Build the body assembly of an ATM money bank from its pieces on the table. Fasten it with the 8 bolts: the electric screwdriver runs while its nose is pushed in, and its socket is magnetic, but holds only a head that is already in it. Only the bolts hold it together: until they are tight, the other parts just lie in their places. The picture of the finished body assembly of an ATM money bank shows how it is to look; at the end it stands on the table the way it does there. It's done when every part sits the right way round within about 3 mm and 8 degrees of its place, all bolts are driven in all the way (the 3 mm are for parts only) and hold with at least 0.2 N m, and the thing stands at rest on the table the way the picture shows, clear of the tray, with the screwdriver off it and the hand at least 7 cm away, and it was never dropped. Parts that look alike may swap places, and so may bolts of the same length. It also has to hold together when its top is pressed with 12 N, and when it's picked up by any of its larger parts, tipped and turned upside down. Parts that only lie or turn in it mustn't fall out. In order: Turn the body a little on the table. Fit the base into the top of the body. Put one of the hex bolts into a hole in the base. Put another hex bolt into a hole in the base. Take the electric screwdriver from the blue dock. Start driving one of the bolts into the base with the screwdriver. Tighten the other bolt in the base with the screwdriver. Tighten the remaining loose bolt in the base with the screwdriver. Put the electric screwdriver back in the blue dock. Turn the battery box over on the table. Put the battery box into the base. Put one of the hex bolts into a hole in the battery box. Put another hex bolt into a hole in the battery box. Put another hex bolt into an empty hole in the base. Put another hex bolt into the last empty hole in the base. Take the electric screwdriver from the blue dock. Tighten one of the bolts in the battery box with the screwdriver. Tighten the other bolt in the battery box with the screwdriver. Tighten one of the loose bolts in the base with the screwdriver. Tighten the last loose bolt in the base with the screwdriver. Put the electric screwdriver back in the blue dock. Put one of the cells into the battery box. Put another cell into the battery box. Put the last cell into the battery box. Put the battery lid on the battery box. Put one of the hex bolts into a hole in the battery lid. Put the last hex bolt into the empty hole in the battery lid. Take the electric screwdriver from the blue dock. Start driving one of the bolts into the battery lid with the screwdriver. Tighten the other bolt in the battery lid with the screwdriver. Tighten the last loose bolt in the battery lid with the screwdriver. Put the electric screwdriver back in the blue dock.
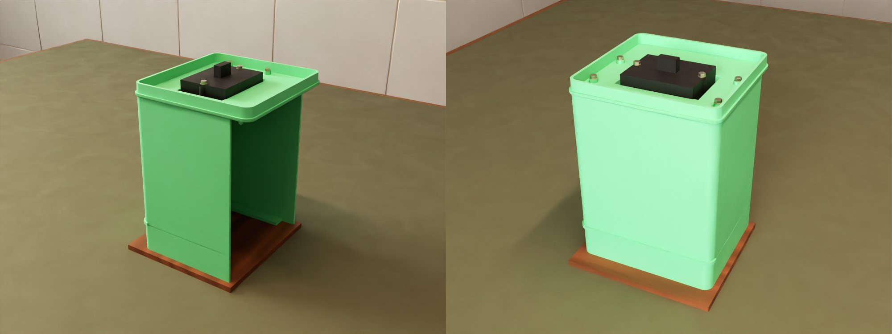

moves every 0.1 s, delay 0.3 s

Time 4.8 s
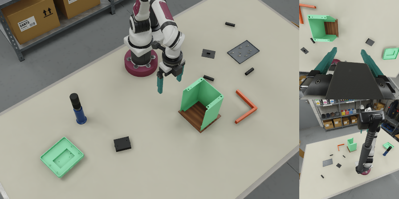C557 R522764438499600501419500441080

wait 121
R501500500500500500460
R504502502501500500460
R510506505501500500460
R520511509503499501500
R529516512504499501460
R535520516505499502469
R539522519506499502500
R542523520506499502500
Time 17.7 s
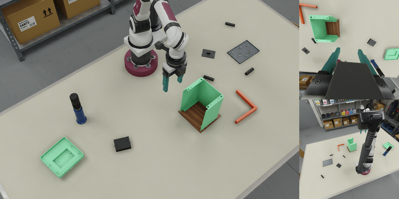C557 R528768441498600504420501440044

R543523519505499503500
R542523518505498503500
R542523518505498503500
R541522519505499504500
R540522519504499504500
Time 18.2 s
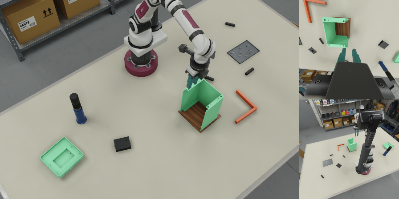C557 R550779450492599513421502439020

R536524517503499503500
R529525514502499503500
R518522508
R508516503
R502509501
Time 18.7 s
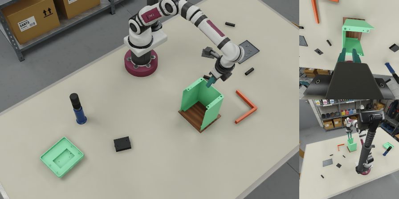C557 R570792459483597520423500437020

hold
R500500500
hold
hold
hold
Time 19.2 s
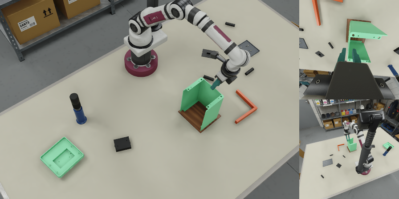C557 R573797461483596520423499437020

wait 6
R500503501501500500500
R499507502
R499512502
R499514502
R499515502
R498515503
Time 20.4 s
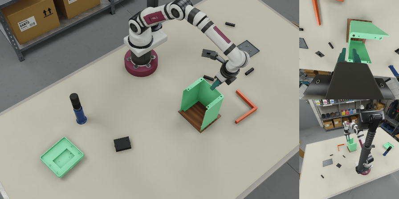C557 R573800461483596521423500436020

R498514503
R498512502
R499507501
hold
hold
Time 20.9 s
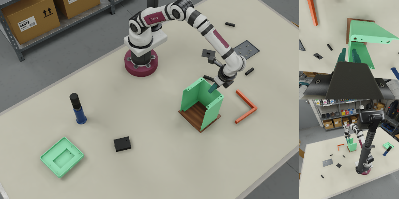C557 R572808463483596521423500436020

R500500500500500500480
hold
hold
hold
hold
hold
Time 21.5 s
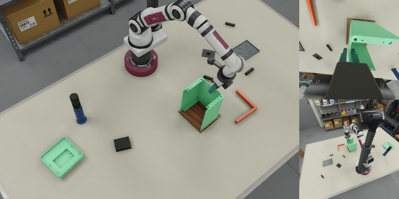C557 R572808463483596521423500436002

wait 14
R500497500
R500492501
R497487502500495500500
R492486503499485500500
R487489504498476500500
R484493506499471500500
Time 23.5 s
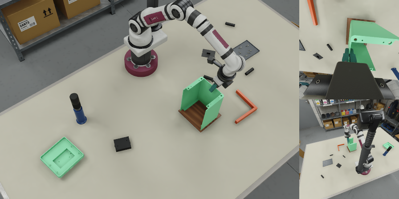C557 R571806463483596520424500435002

R482496507500468500500
R481498507500467501500
R482498507500467502500
R483499507500469502500
R486503506501474502500
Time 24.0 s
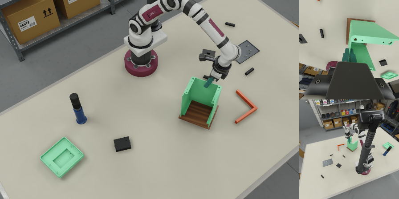C557 R563803467477597507468500405002

R490511504501483502500
R495515502500492501500
R499511501500497501500
R500505500
hold
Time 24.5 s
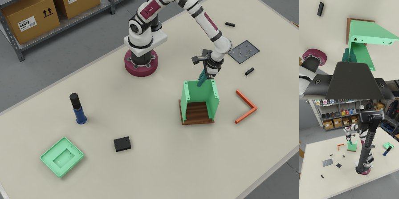C557 R557807469474596498507500400002

R500501500
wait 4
R500500499
R500500499499500500518
hold
hold
hold
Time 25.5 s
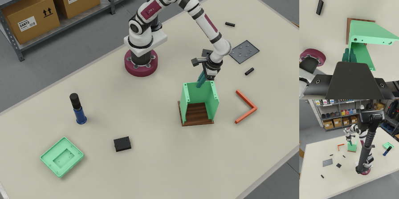C557 R557808469473596498508501400002

hold
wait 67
R500499500
R501494500
R503488500
R504483500
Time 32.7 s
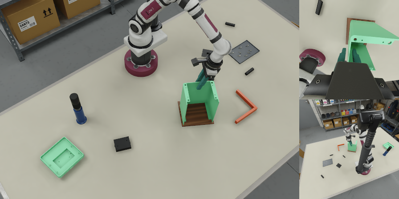C557 R557808469473596497508500400020

R504480501
R505478501
R501478499501501500496
R488479492501503500500
R473482485500505500500
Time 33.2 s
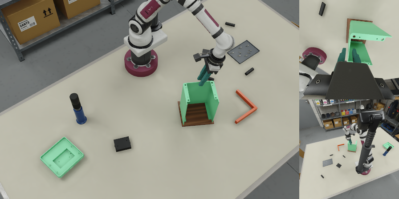C557 R559799469473596497508499400020

R460489481500507500500
R453495479500509500500
R450498477500509500500
R450498476500509501500
R449498476500509501500
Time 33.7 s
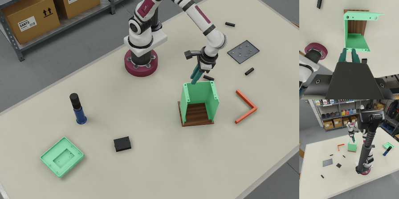C557 R544792462475597501498500400016

R448499476499509501500
R448501477499509501500
R448502478499509501500
R449504478499509502500
R449506477499509502500
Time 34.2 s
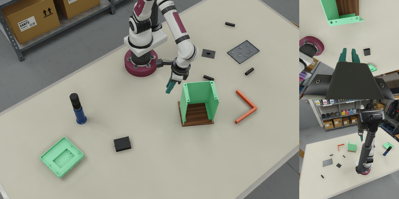C557 R518791450476597505482501402016

R451509477499508502500
R452512477499508501500
R452515477499508501500
R452518477499509501500
R452521476499508502500
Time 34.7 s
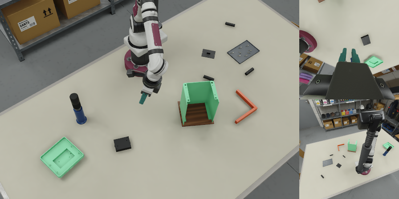C557 R492794438477597508467500406016

R452523476499508502500
R454524478499508501500
R455525479499508501500
R455525479499508501500
R455526478499508501500
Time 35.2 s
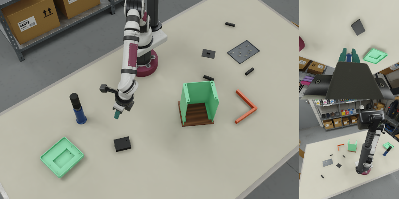C557 R469804428478597512454500411016

R455527479499508501500
R454526479498508502500
R454525479498508502500
R456525479499507501500
R461527481499506501500
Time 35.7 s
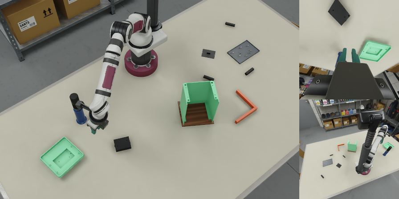C557 R446817417480597516441501419016

R469528485498505501500
R481524491498503501500
R492519495499501501500
R497511497
hold
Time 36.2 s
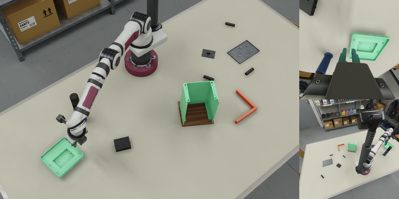C557 R426831409482597517432500427016

hold
hold
hold
hold
hold
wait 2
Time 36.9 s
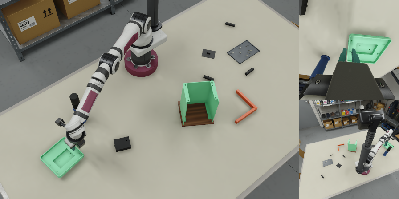C557 R425834408481597516432499427016

hold
hold
R500501501
R500505501
R500509501500500499500
R499511501
R499512502
R499508501
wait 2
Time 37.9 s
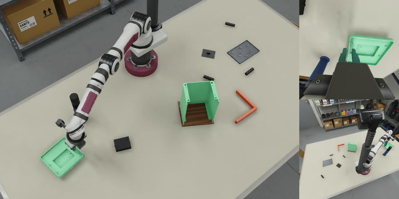C557 R425837408482597517432499427016

R500500500500501500484
hold
hold
hold
hold
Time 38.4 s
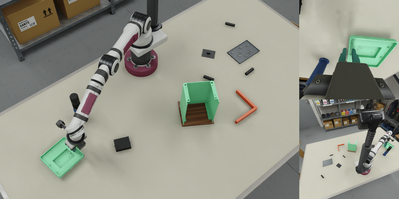C557 R425839409482597517431499428013

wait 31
R500498500
R500492500
R501485501499498500500
R509477505499494500500
R520472510500488499500
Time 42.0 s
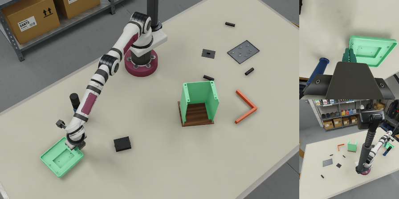C557 R425838409482597517431500428001

R531471516501482499500
R539473520501478499500
R543473522501476499500
R545472523501475499500
R546472523502475499500
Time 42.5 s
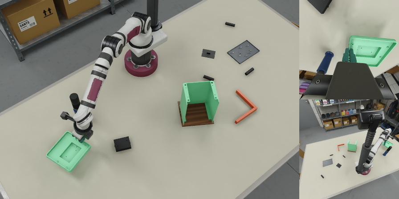C557 R437825414479597510451498413001

R545472523502475499500
R544472522502475498500
R543472522501474498500
R544473522501474499500
R544473522501475500500
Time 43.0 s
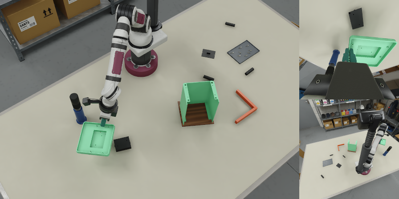C557 R460810426477597501495499400001

R545473521501475500500
R546474521501475499500
R545474522501475499500
R544475522501474499500
R545477523501474500500
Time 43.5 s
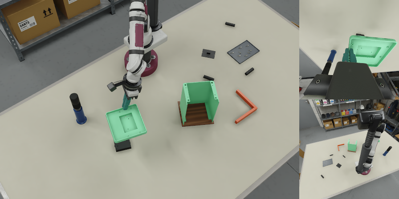C557 R483796437478597490540500408001

R548479524500474500500
R550484525500473499500
R552489526501472499500
R553495526501471499500
R553500526500471499500
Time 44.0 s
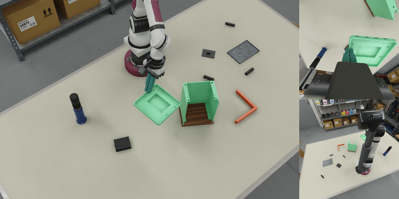C557 R508785450484597480578500437001

R553505526500472499500
R552509525500473499500
R549512523500473498500
R543512521500476498500
R530512514501484498500
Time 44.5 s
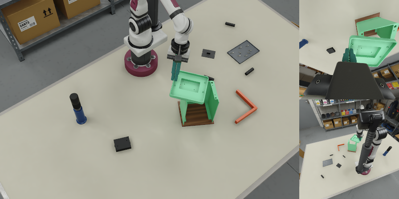C557 R535785463494596474598502483001

R516511508501491499500
R507507503
hold
hold
hold
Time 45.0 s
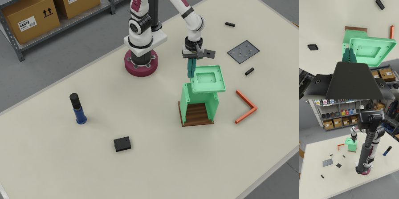C557 R548791469501596474600501508001

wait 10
R498500497500500499500
R495500492
R493501487499500499500
R492502483
R491502481499499499500
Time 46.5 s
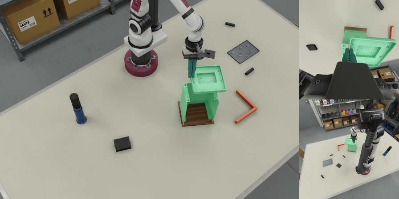C557 R548791469502597474600500508001

R491501480
R492503482499500499500
R493506485
R495509490
R498511496
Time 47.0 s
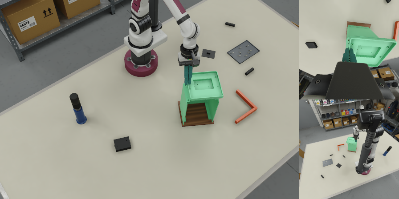C557 R543792459504596474600498509001

R500511499
R500510501
R500507501
R500503500
hold
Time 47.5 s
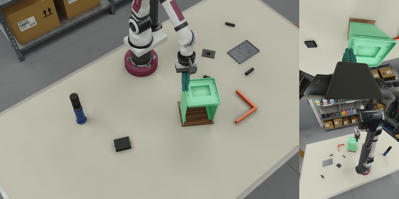C557 R541797456504596473600498509001

hold
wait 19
R500501500
hold
hold
hold
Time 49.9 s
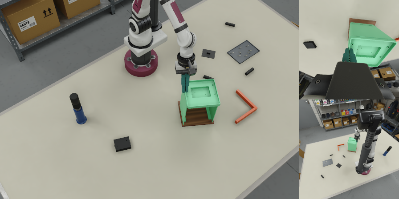C557 R541799456504596473600498509001

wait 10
R500500500500500499515
R500500500500500500500
hold
hold
hold
R500496501
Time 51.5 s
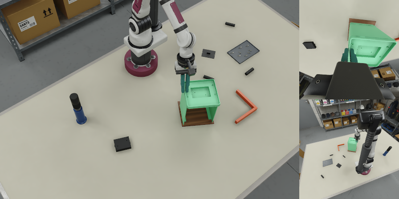C557 R541799456504596473600498509016

R500490502
R500485503
R499484503
R499488502
R500495501
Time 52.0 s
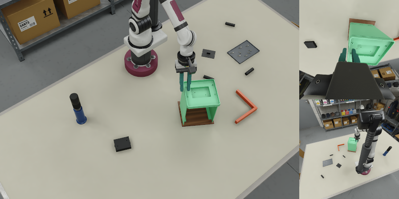C557 R541796457504596473600498509016

hold
hold
hold
hold
hold
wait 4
